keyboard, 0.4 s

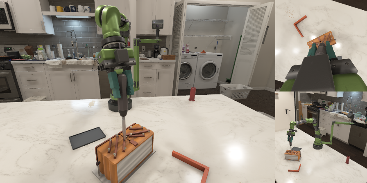R -41 131 365, 20 94 -29, -84 1 -55, 33. Camera 417, 0 33 94, 100 0 0

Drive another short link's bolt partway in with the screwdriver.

> x10
